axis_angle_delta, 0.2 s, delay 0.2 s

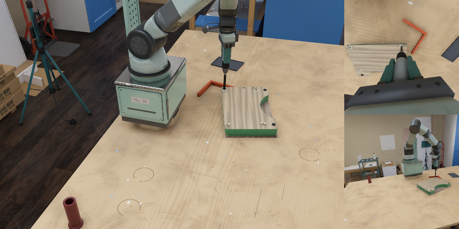R 240 229 964, 0 0 -100, -43 90 0, 32. Camera 557 -1236 1749, -30 76 -58, 94 34 -5

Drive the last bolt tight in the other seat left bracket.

position: 0.1 0.0 -0.4; rotation: 0.38 -0.87 -0.32 0.4; gripper: 2.3
